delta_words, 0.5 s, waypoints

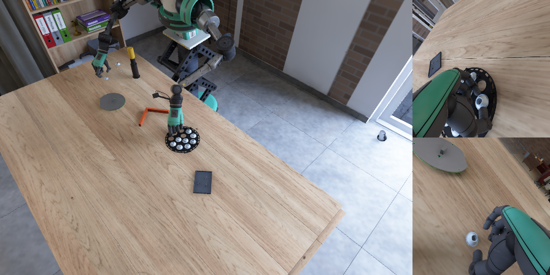R -628 993 1387, 1 100 0, -42 0 -91, 26, tips 16 18 107, 16 75 108, 6 43 74, -10 40 66, -21 39 60. L -157 1004 916, 0 100 0, 5 0 100, 13, tips 17 -28 107, 17 -66 107, 6 -45 64, -10 -42 58, -21 -41 53. Base. Camera 1774, 1 75 66, 100 -1 0

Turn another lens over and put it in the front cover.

R right 0 close 1t500500500i500500500m500500500r500500500l500500500 L right 5 near 2 close 13t500496499i501503499m500500501r500500500l500500500 B500500500
